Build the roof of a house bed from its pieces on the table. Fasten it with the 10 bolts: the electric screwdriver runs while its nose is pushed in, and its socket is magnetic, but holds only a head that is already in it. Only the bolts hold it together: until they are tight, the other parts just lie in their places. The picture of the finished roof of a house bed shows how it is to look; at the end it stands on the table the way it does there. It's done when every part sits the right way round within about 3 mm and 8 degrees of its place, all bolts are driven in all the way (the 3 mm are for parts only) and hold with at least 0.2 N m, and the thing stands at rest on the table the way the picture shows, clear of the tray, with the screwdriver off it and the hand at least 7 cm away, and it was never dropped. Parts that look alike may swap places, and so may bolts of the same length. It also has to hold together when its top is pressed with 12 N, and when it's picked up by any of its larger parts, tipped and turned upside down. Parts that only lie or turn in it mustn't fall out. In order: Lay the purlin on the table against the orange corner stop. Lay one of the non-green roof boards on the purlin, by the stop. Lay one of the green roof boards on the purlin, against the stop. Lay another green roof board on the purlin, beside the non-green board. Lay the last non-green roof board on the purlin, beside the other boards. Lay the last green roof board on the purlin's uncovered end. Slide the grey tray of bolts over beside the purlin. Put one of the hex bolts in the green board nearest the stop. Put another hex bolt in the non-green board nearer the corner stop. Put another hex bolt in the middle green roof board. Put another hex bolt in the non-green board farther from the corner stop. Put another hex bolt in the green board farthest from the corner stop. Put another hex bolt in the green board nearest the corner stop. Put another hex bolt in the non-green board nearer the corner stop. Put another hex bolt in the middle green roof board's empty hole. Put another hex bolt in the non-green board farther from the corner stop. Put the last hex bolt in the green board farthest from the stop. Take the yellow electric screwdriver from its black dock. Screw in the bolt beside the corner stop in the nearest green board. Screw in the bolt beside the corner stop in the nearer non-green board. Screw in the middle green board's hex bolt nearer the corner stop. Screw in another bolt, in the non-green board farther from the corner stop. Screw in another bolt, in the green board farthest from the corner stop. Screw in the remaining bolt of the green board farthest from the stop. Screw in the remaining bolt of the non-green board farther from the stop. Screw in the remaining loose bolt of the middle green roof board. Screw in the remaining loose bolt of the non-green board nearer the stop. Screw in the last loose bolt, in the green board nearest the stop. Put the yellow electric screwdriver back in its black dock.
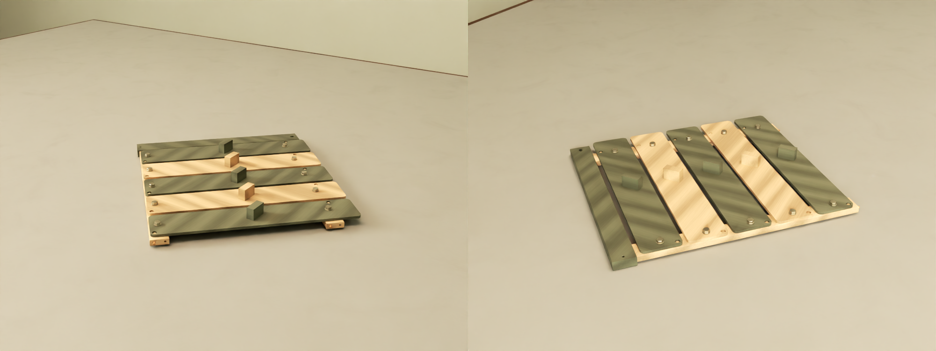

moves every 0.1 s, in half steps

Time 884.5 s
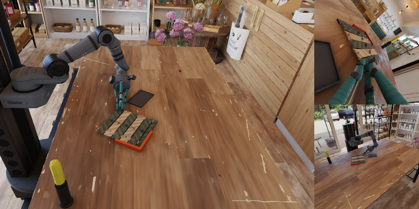C537 R464694500508527404506404474015e437621556

hold
hold
hold
hold
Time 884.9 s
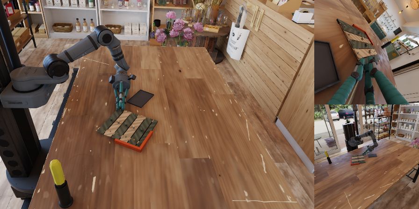C537 R464694500508527404506404473015e437621556

hold
hold
hold
hold
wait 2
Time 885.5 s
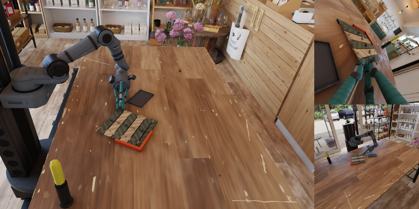C537 R464694500508527404506404473015e437621556

hold
hold
hold
hold
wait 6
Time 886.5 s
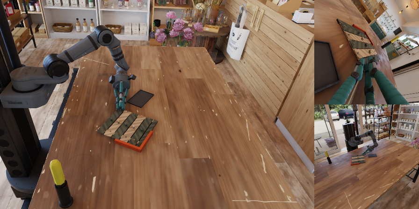C537 R464694500508527404506404473015e437621556

hold
hold
hold
hold
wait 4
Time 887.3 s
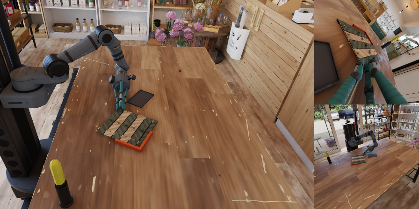C537 R464694500508527404506404473015e437621556

hold
hold
hold
hold
hold
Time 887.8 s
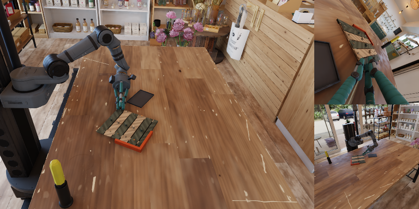C537 R464694500508527404506404473015e437621556

hold
hold
hold
hold
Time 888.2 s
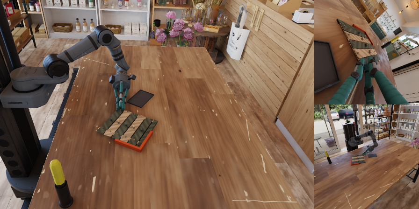C537 R464694500508527404506404473015e437621556

hold
hold
hold
hold
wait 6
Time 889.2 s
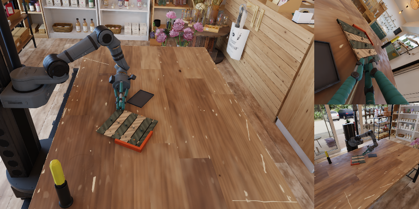C537 R464694500508527404506404473015e437621556

hold
hold
hold
hold
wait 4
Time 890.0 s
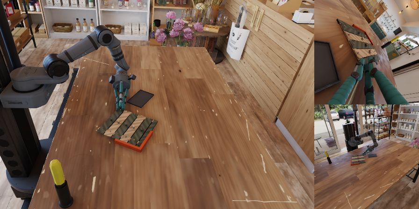C537 R464694500508527404506404473015e437621556

hold
hold
hold
hold
hold
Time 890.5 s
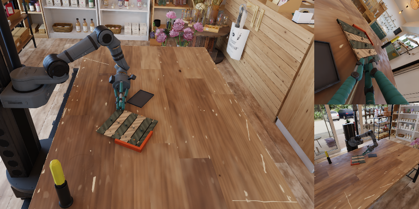C537 R464694500508527404506404473015e437621556

hold
hold
hold
hold
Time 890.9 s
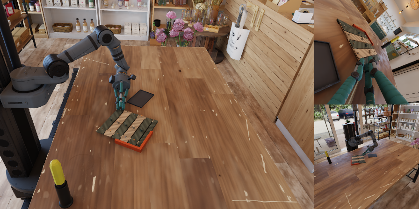C537 R464694500508527404506404473015e437621556

hold
hold
hold
hold
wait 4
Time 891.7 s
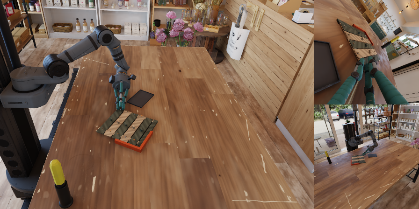C537 R464694500508527404506404473015e437621556

hold
hold
hold
hold
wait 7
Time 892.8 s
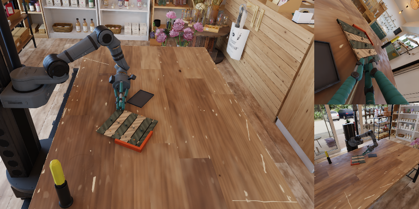C537 R464694500508527404506404473015e437621556

hold
hold
hold
hold
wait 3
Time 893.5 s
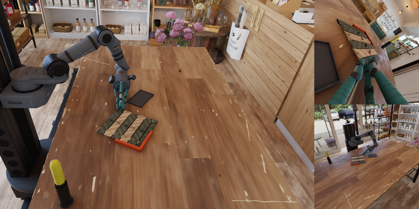C537 R464694500508527404506404473015e437621556

hold
hold
hold
hold
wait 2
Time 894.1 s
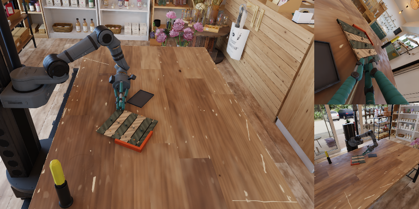C537 R464694500508527404506404473015e437621556

hold
hold
R500488500
R500474500500500500540
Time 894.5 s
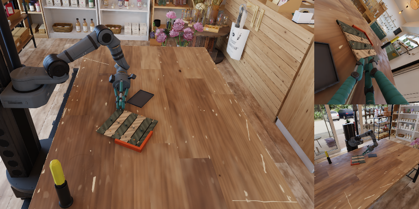C537 R464692500508527404506404473015e436620556

R500462500500500500540
R500454500500500500540
R498456501500500500540
R497466499
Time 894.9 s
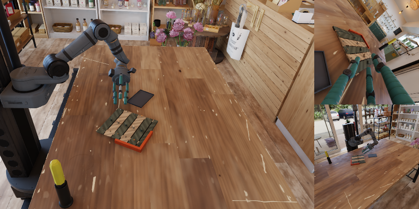C537 R464683500508528404506404473049e433613554

R497482499
hold
R500500500
hold
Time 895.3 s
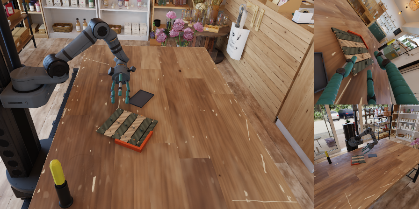C537 R463681500508527404506404473066e432611554

hold
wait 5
B501497500
B501490500
B500480501
